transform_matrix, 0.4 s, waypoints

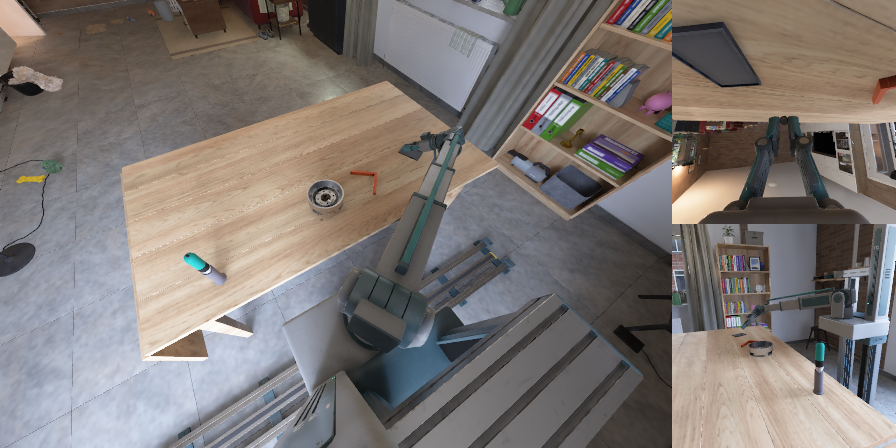R 621 -622 91, 73 28 -62, -37 93 -1, 10. Base. Camera 14 136 844, 45 -26 -85, -50 -87 0
matrix: -0.578 -0.365 0.730 0.621 -0.236 0.931 0.279 -0.622 -0.781 -0.011 -0.624 0.091; gripper: 0.010
base: 0.000 0.000 0.000

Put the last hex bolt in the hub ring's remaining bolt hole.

matrix: -0.784 -0.384 0.488 0.621 -0.335 0.923 0.187 -0.452 -0.523 -0.017 -0.852 0.122; gripper: 0.000
